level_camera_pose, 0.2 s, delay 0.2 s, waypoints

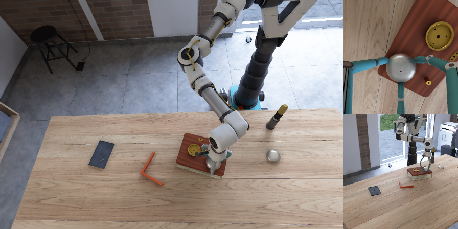R 116 947 273, 0 100 0, 30 0 95, 66, tips 0 -38 199, 34 21 199, -34 21 200. Base. Camera 1808, -8 86 50, 100 9 0
R529737318500600500530500595066t500500500i500500500m500500500 B500500500

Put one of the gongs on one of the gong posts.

R529740318500600500530500595051t500505500i493495499m509496498
